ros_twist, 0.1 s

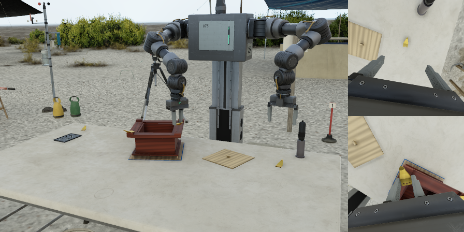R 554 -63 203, 0 0 -100, 86 -51 0, 28. L 461 441 237, 0 0 -100, 23 97 0, 110. Base. Camera 2134 657 698, -88 -41 -26, -42 91 -2

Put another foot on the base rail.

right_twist: {linear: {x: 0.004, y: 0.001, z: -0.068}, angular: {x: 0.00, y: -0.03, z: 0.18}}
right_gripper: {position: 0.000}
left_twist: {linear: {x: 0.000, y: 0.000, z: 0.000}, angular: {x: 0.00, y: 0.00, z: 0.00}}
left_gripper: {position: 0.110}
cmd_vel: {linear: {x: 0.000, y: 0.000}, angular: {z: 0.00}}
